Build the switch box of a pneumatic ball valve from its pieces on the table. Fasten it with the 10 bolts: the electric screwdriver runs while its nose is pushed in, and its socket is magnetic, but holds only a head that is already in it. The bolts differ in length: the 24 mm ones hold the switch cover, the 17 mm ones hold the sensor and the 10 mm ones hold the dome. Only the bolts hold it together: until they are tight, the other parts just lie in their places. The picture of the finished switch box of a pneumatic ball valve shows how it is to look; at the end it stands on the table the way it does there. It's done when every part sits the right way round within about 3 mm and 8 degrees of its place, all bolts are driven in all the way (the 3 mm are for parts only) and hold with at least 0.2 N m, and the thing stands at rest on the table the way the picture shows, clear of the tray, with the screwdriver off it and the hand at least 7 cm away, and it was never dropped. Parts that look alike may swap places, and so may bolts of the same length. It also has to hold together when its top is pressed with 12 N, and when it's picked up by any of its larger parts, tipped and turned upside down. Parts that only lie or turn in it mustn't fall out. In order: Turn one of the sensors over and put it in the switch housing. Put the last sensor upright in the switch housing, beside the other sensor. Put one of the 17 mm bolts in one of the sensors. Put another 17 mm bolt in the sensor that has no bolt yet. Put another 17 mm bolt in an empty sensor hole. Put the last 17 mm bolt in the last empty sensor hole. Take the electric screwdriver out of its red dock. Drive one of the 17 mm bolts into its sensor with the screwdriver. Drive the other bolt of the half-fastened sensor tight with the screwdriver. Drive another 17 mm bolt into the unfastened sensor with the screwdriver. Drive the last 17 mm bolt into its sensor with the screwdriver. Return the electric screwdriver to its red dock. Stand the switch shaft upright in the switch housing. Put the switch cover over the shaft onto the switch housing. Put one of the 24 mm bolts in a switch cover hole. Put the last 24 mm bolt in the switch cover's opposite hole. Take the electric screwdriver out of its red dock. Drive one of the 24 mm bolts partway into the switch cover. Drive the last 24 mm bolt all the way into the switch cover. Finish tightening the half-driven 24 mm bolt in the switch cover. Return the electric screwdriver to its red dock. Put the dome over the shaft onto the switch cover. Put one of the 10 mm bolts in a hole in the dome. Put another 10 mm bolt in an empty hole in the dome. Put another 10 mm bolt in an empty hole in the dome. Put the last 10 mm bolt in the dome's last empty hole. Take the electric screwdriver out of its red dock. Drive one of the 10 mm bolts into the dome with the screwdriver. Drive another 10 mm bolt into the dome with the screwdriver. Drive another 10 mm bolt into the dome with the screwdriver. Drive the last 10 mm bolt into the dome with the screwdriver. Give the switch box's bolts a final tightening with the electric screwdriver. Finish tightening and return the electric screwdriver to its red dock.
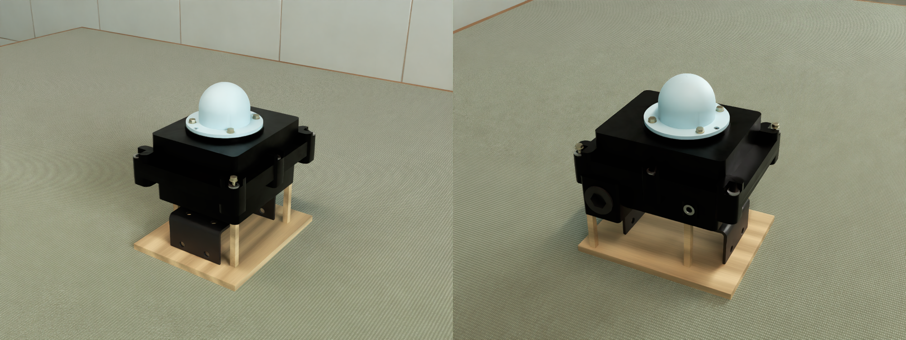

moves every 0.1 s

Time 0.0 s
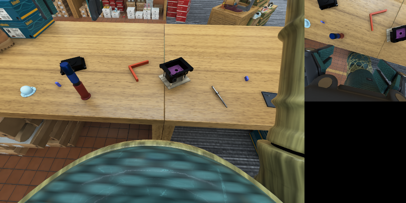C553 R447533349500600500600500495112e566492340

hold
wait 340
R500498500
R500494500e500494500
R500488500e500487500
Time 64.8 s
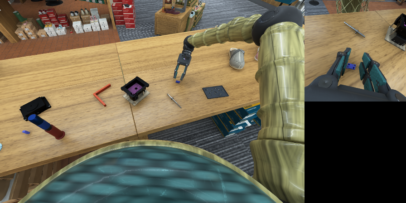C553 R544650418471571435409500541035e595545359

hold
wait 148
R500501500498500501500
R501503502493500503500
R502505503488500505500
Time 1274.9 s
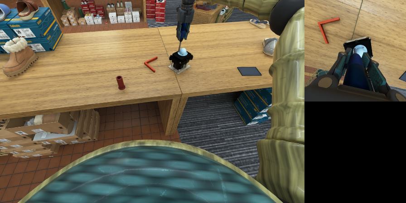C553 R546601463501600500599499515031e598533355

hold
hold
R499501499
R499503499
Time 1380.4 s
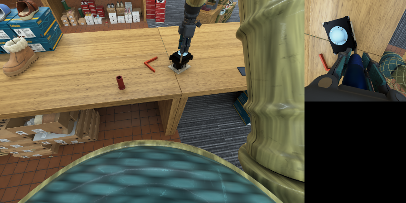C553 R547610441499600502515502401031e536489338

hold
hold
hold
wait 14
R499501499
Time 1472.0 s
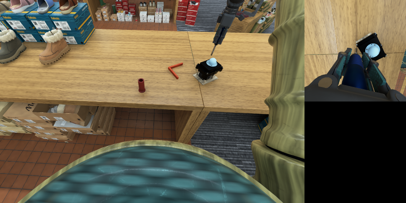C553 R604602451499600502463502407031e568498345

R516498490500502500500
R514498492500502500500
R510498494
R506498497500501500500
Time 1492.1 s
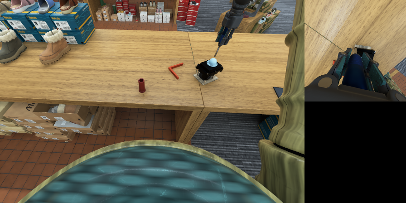C553 R609603450498600501531502405031e578498343

hold
hold
hold
hold
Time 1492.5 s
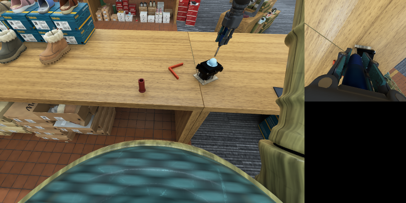C553 R609603450498600501531502405031e578498343

hold
hold
hold
hold
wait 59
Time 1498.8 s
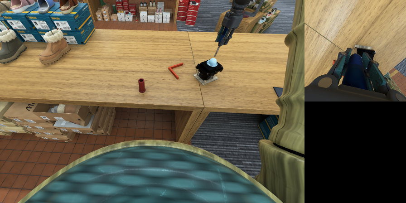C553 R609603450498600501531502405031e578498343

R500499501499503501500
R503500504496508502500
R506501506493513504500
R508502506493515506500
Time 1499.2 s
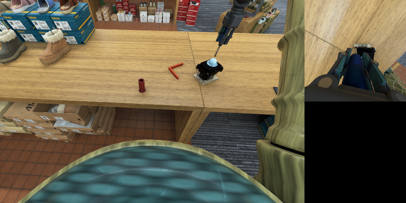C553 R610603452494600496520497402031e579503346

R508502504494515506500
R508501503495513505500
R505500502496510504500
hold
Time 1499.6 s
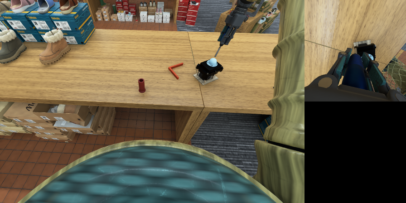C553 R613604454485598490501490401031e584512350

hold
hold
hold
hold
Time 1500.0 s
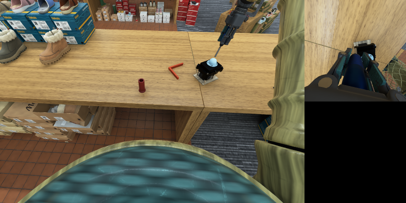C553 R613604454485598490501490401031e584512350

hold
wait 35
R498500500
R495502500
R494504499
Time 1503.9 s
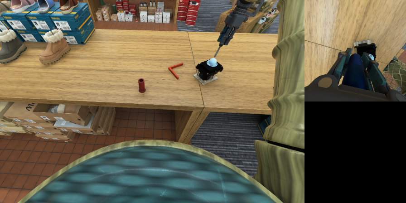C553 R613605454485598490501490401031e584512350

R495504499
R496503500
R498503500
R499502500
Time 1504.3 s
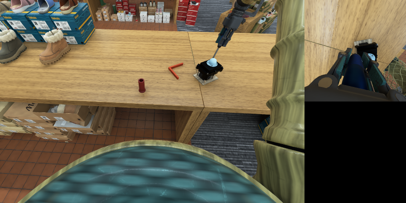C553 R611607454485598490501490401031e583513351

hold
hold
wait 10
R499499499
hold
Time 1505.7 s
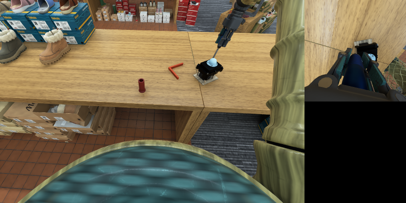C553 R611608454485598490501490401031e583513351

R499500499
R499500499
R499501499
R499500499
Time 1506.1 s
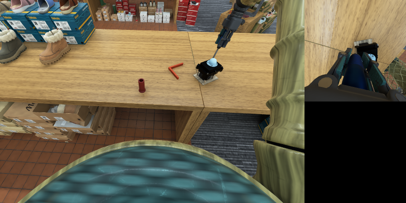C553 R611609453485598490501490401031e583513351

R499501499
hold
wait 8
R499501499
R499502499
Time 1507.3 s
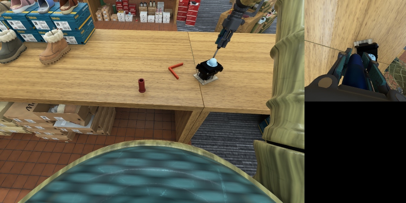C553 R611609453485598490501490400031e583513351

hold
R499502499
hold
R499502499
hold
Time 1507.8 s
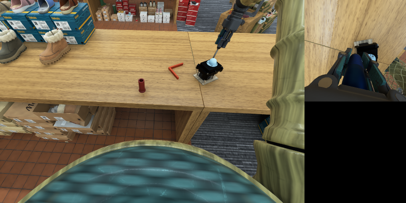C553 R611609453485598490501490400031e583513351

R499503500
hold
hold
R499502499
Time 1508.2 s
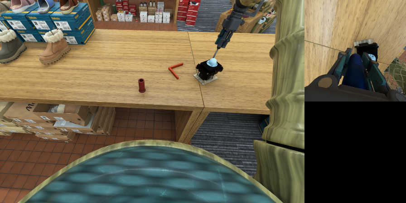C553 R610609453485598490501490401031e583513351

hold
hold
hold
hold
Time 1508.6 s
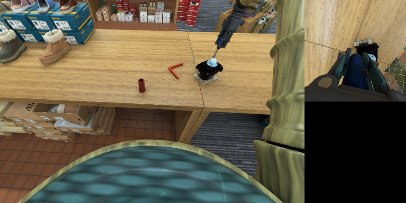C553 R610609453485598490501490400031e583513351

R499502499
R499503499
hold
R499503500
